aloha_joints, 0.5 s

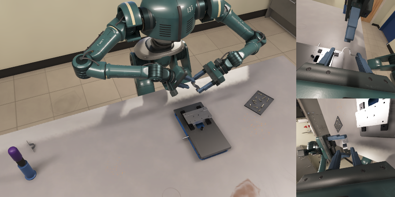R joints 77 56 -85 123 -70 41 -127, 370 -40 212, 0 81 -58, 0 -58 -81, 30. L joints 42 44 -54 121 -88 52 -35, 369 3 183, 0 -87 -49, -100 0 0, 66. Torso joints 369. Base. Camera 1117 -523 1091, -62 23 -75, 36 93 0
[0.734, 0.771, -0.935, 2.106, -1.538, 0.911, -0.612, 0.60, 1.345, 0.983, -1.491, 2.153, -1.227, 0.709, -2.213, 0.28, 0.369, 0.000, 0.000, 0.000]

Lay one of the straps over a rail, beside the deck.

[0.734, 0.770, -0.935, 2.106, -1.538, 0.911, -0.613, 0.51, 1.328, 0.907, -1.524, 2.131, -1.306, 0.668, -2.161, 0.28, 0.369, 0.000, 0.000, 0.000]
